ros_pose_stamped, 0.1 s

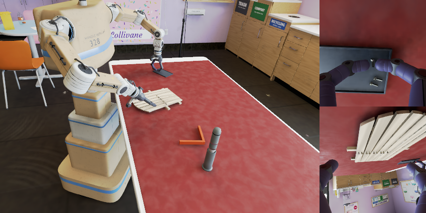R 392 -57 107, 24 72 -65, -87 45 18, 110, tips 0 -64 146, 0 63 147. L 292 545 11, 0 0 -100, -92 39 0, 7, tips 0 12 130, 0 -12 131. Base. Camera 693 -1058 758, -18 81 -56, 97 25 6
right_pose: {position: {x: 0.3920, y: -0.0569, z: 0.1066}, orientation: {x: -0.438, y: 0.795, z: 0.286, w: 0.308}}
right_gripper: {position: 0.1099}
right_thumb: {thumb_x: 0.0000, thumb_y: -0.0636, thumb_z: 0.1461}
right_index: {index_x: 0.0000, index_y: 0.0629, index_z: 0.1466}
left_pose: {position: {x: 0.2924, y: 0.5449, z: 0.0109}, orientation: {x: -0.554, y: 0.833, z: 0.001, w: 0.001}}
left_gripper: {position: 0.0073}
left_thumb: {thumb_x: 0.0000, thumb_y: 0.0119, thumb_z: 0.1303}
left_index: {index_x: 0.0000, index_y: -0.0120, index_z: 0.1308}
base: {forward: 0.0000, left: 0.0000, turn_left: 0.000}

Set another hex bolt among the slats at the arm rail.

right_pose: {position: {x: 0.3918, y: -0.0570, z: 0.1066}, orientation: {x: -0.438, y: 0.795, z: 0.286, w: 0.308}}
right_thumb: {thumb_x: 0.0000, thumb_y: -0.0640, thumb_z: 0.1459}
right_index: {index_x: 0.0000, index_y: 0.0626, index_z: 0.1465}
left_pose: {position: {x: 0.2925, y: 0.5453, z: 0.0041}, orientation: {x: -0.555, y: 0.832, z: 0.001, w: 0.002}}
left_gripper: {position: 0.0072}
left_index: {index_x: 0.0000, index_y: -0.0125, index_z: 0.1308}
base: {forward: -0.0001, left: 0.0002, turn_left: 0.000}
